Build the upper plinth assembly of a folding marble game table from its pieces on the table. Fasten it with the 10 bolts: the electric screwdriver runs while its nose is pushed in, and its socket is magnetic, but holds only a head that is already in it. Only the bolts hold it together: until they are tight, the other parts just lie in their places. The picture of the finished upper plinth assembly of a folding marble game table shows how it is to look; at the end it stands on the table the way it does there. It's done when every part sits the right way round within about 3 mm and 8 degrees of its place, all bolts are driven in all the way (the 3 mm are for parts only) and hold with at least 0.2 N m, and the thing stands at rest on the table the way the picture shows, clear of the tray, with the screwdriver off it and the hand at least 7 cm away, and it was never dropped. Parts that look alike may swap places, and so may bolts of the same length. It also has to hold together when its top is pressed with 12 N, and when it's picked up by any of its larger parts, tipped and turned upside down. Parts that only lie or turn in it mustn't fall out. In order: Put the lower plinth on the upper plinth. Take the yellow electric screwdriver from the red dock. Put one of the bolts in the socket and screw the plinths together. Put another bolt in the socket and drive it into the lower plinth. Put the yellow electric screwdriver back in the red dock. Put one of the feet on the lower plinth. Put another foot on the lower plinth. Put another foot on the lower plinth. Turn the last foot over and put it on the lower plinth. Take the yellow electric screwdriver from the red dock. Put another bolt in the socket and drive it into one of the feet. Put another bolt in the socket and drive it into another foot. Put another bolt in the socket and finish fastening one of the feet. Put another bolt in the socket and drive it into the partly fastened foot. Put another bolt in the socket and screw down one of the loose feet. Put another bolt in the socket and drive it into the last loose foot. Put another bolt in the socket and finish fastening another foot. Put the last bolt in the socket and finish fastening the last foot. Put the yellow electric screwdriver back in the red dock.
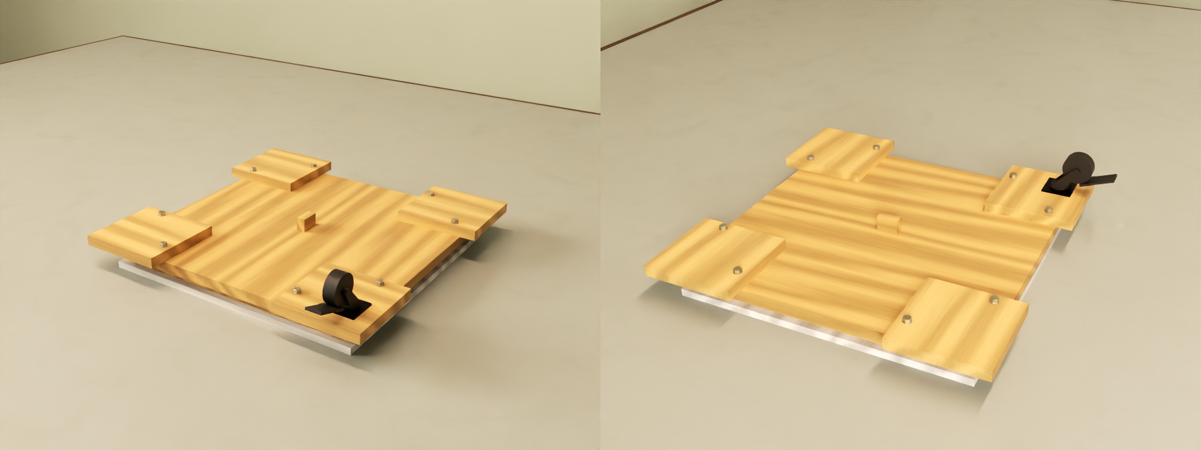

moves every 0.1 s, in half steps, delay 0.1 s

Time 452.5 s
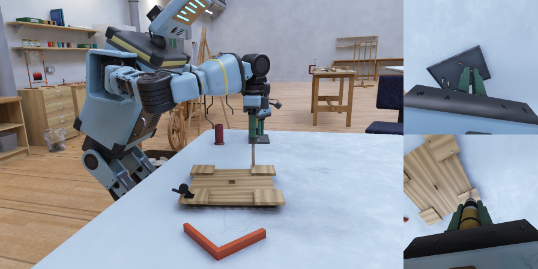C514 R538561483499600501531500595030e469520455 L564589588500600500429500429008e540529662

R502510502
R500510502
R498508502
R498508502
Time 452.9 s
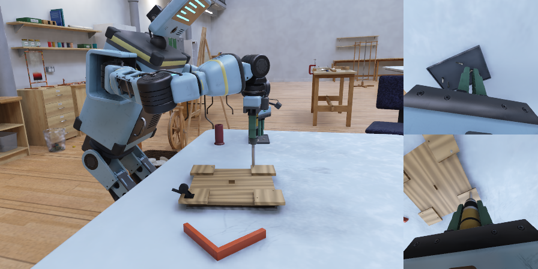C514 R538561483499600500531500595030e469521455 L564589589500600500429500429008e540529662

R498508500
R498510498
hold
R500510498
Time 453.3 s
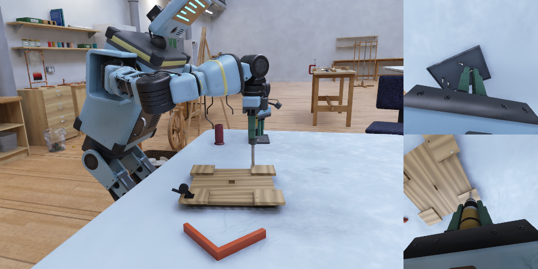C514 R538561483499600501531499595030e468521455 L564589589500600500429500429008e540529662

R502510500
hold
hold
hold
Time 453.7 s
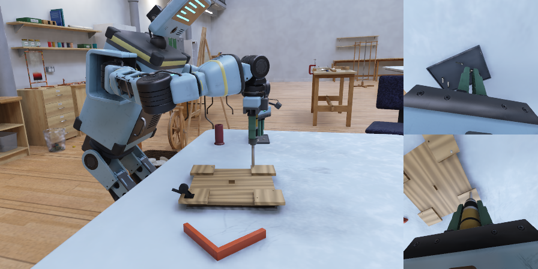C514 R538562483499600501531500595030e469521455 L564589589500600500429500429008e540529662

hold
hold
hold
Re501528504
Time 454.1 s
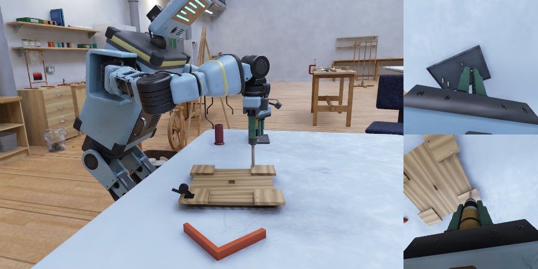C514 R538562483499600501531500595030e469521455 L564589589500600500429500429008e540529662

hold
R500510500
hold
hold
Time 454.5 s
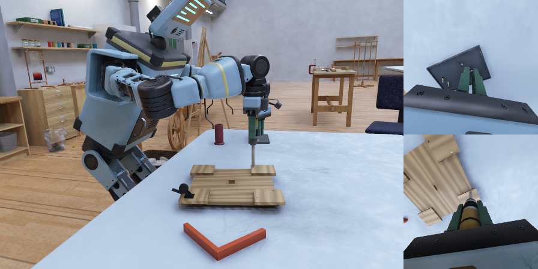C514 R538562483499600501531500595030e469524455 L564589589500600500429500429008e540529662

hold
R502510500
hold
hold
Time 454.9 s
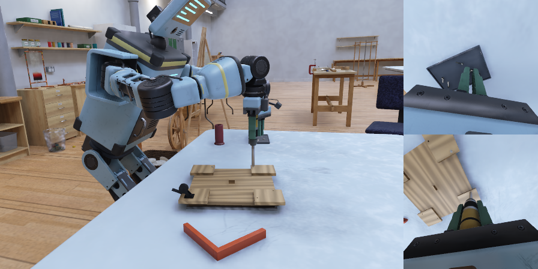C514 R538562483499600501531500595030e469524456 L564589589500600500429500429008e540529662

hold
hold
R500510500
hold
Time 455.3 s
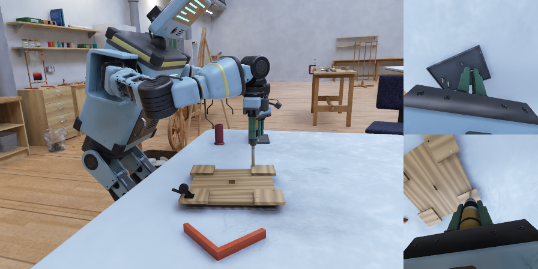C514 R538562483499600501531500595030e469524456 L564589589500600500429500429008e540529662

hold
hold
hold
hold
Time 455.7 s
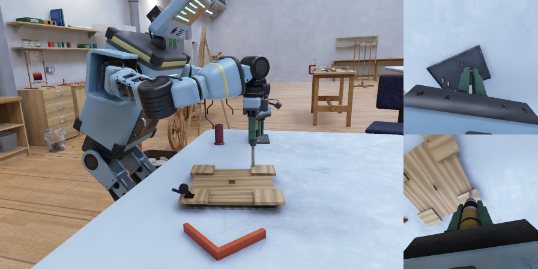C514 R538562483499600501531500595030e469524456 L564589589500600500429500429008e540529662

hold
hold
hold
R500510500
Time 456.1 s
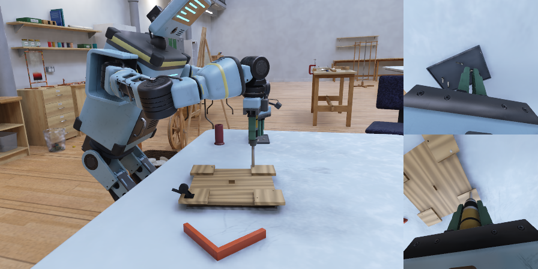C514 R538562483499600501531500595030e469524456 L564589589500600500429500429008e540529662

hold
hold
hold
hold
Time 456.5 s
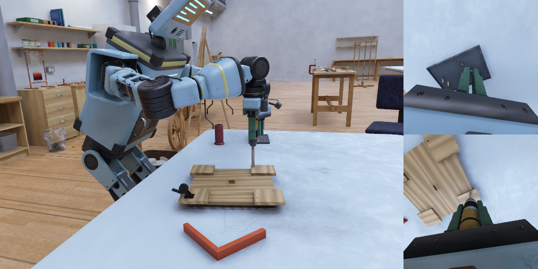C514 R538563483499600501531500595030e469524455 L564589589500600500429500429008e540529662

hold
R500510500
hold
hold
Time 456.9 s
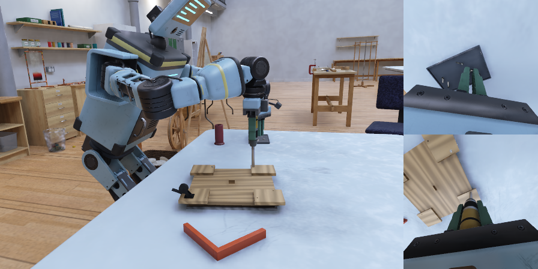C514 R538563483499600501531500595030e469525455 L564589589500600500429500429008e540529662

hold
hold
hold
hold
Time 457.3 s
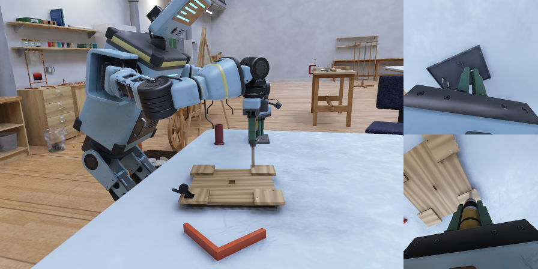C514 R538563483499600501531500595030e469525455 L564589589500600500429500429008e540529662

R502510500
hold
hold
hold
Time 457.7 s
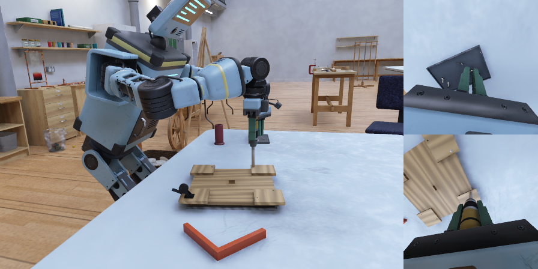C514 R538563483499600501531500595030e469525456 L564589589500600500429500429008e540529662

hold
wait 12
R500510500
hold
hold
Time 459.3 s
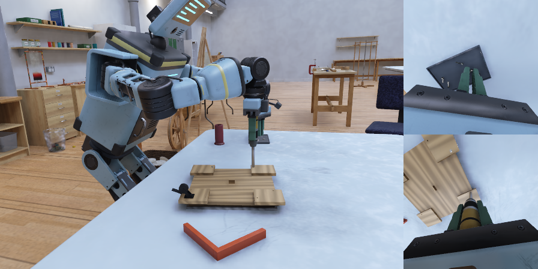C514 R538563483499600500531500595030e469525456 L564589589500600500429500429008e540529662

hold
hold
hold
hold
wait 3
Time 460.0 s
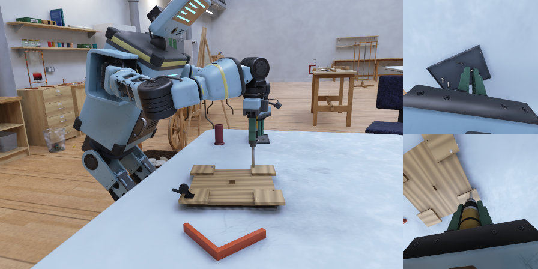C514 R538563483499600501531500595030e469525456 L564589589500600500429500429008e540529662

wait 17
L498498500500496500500
L490496501500488500500e499492504
L482490499500476500504
L472484498500462500500
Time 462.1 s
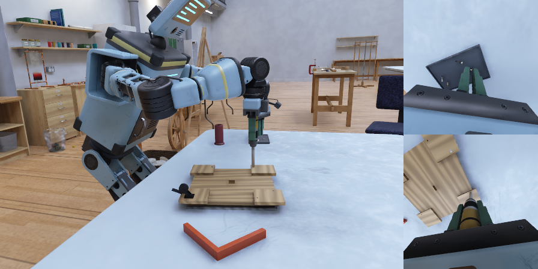C514 R538563483499600501531500595030e469525456 L563588589500600500432500426008e540528662

L464486497500452500500
L460488498500448500500
L464496499502452500500
L470506498502462500500
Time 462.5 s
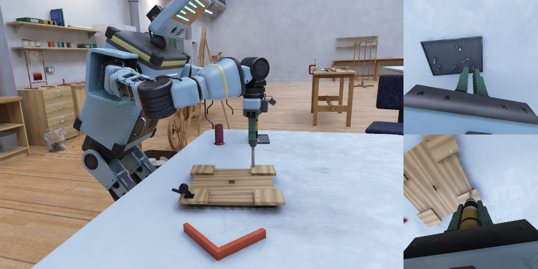C514 R538563483499600501531500595030e469524456 L555585588501600500460500409012e539528664

L480514497500476502500
L492518499
L500514500
L500508500500500500500
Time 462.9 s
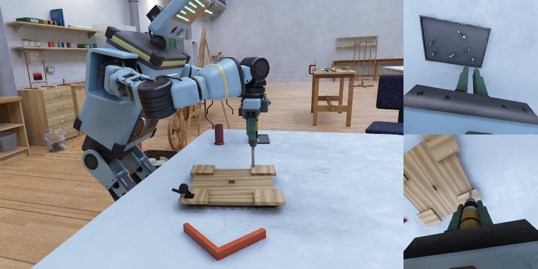C514 R538563483499600501531500595030e469524456 L551587588500600500478500402012e539530664

hold
hold
hold
hold
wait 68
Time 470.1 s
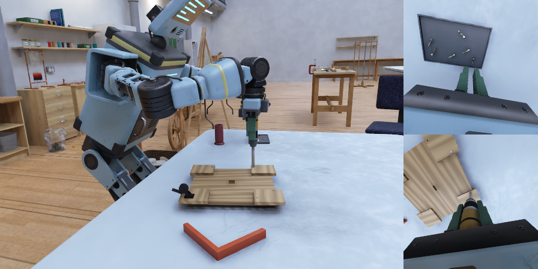C514 R538563483499600501531500595030e469524456 L551588588500600500478500402012e539531664

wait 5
L502502498500500500497
L505506497500500500506
L509514495
L511520495
L512524498500498498500
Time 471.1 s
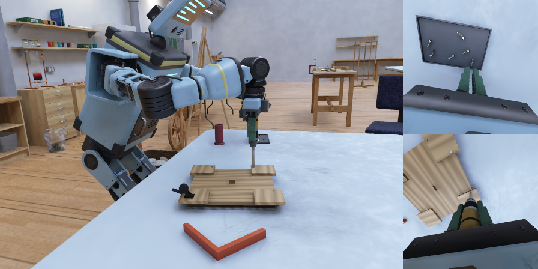C514 R538563483499600501531500595030e469524456 L552589588500600500478500402008e539532664

L508520497
L505514497
L502508498
hold
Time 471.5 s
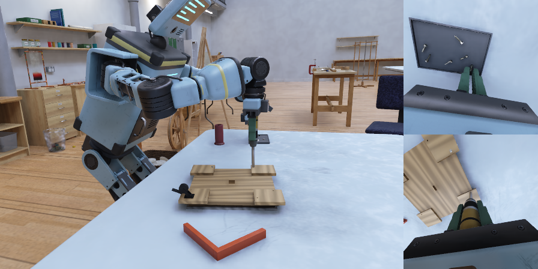C514 R538563483499600501531500595030e469524456 L553593587501600500479500402008e539533663

hold
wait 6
L500502500
L500506498
L500512500
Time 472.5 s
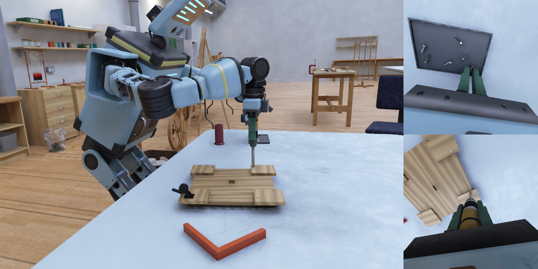C514 R538563483499600501531500595030e469524456 L553594587501600500479500402008e538534663

L500500500
hold
L502500498
hold
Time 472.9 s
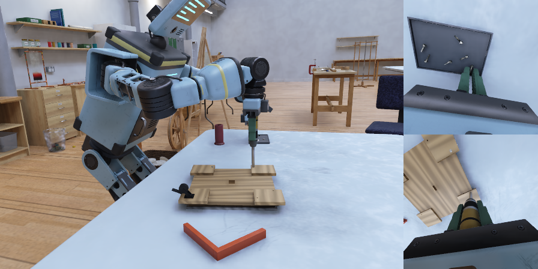C514 R538563483499600501531500595030e469524456 L553594587501600500479500402008e538534663

hold
hold
L500502500500500500492
hold
hold
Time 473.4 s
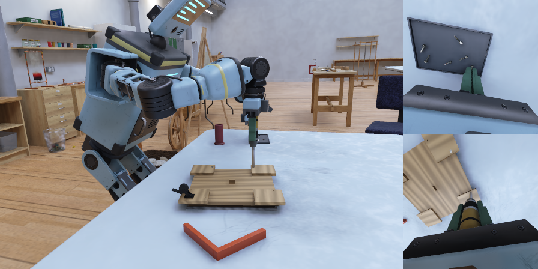C514 R538563483499600501531500595030e469524456 L553594587502600500479500402000e538534663

hold
hold
hold
hold
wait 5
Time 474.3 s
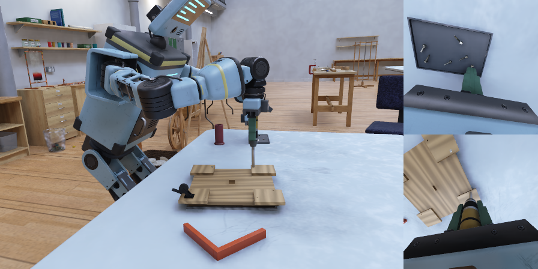C514 R538563483499600501531500595030e469524456 L553594587502600500479500402000e538534663

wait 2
L502502498500500502514
L502502498500500502510
L500502500
hold
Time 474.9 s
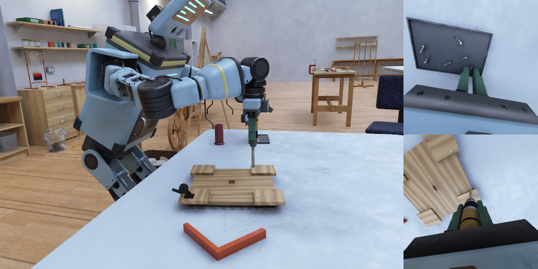C514 R538563483499600501531500595030e469524456 L553594587501600500479500402010e538534663

L500498500
L498492500
L496486499
L494482501
L492480503
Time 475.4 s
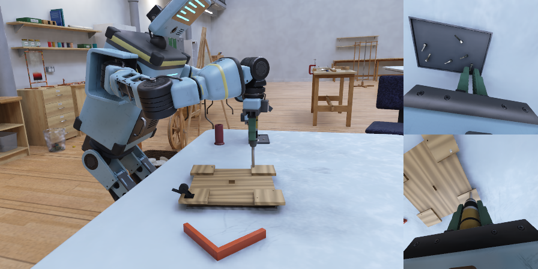C514 R538563483499600501531500595030e469524456 L553593587501600500479500402010e538533663

L492480503
L493484503
hold
hold
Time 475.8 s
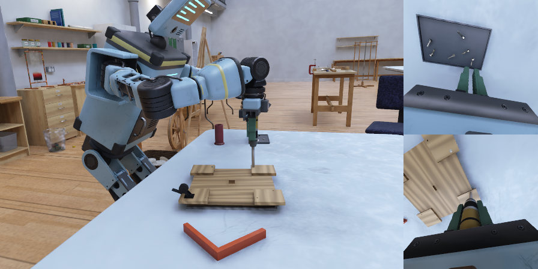C514 R538563483499600501531500595030e469524456 L551588588501600500479500402010e539532664

hold
hold
hold
hold
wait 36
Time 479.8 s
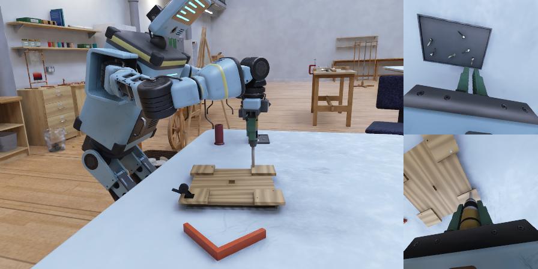C514 R538563483499600501531500595030e469524456 L551588588501600500479500402010e539531664

hold
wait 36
L502502498500500500503
L505508497
L508514497502498500500
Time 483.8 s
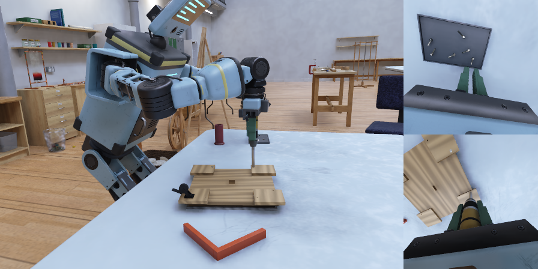C514 R538563483499600501531500595030e469524456 L551588588501600500479500402010e539532664

L510520497502496500496
L510520497
L507518497500498500500
L504512499
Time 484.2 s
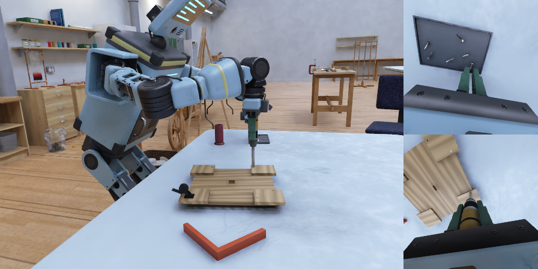C514 R538563483499600501531500595030e469524456 L553592587501600501481501402008e539533663

hold
hold
hold
hold
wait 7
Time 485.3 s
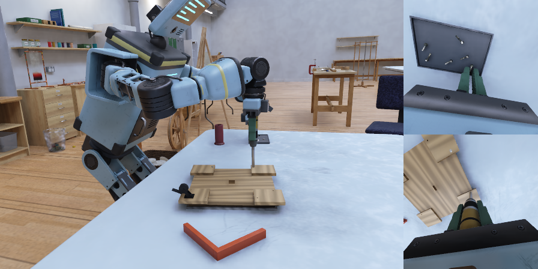C514 R538563483499600501531500595030e469524456 L553593587501600501481501402008e538534662

L502500500
L504502501
L504506501
L502510500
